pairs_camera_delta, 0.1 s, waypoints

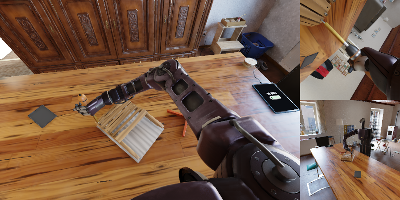R -313 24 597, -96 -17 24, -27 85 -45, 0, tips 16 59 94, 17 63 105, 4 35 101, -10 50 101, -20 76 91. Base. Head -24 53. Camera 691, 0 -60 -80

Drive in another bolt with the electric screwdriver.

position x=+0 y=-1 z=-2 rotation rx=+0.1 ry=-0.1 rz=+0.1 thumb thumb_x=+3 thumb_y=+18 thumb_z=-15 index index_x=+0 index_y=-10 index_z=-2 middle middle_x=+0 middle_y=-3 middle_z=-1 ring ring_x=+0 ring_y=+2 ring_z=+1 little little_x=+3 little_y=+3 little_z=-1 | base forward=+0 left=+0 turn_left=+0.0 | head pan=+0.2 tilt=+0.0
